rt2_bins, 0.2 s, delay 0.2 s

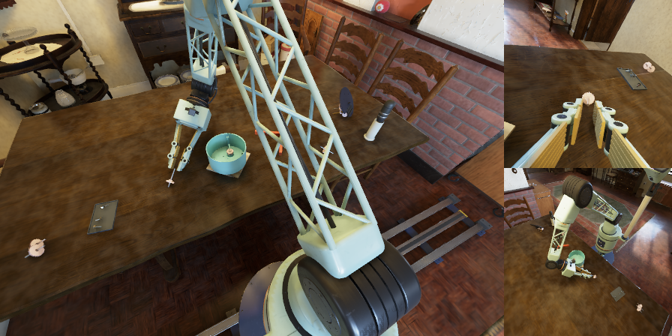R 628 247 49, -57 60 -56, 57 78 26, 22. Base. Camera 48 180 670, 56 -25 -79, -41 -91 0

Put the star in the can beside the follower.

0 127 130 126 128 128 128 223 128 128 128
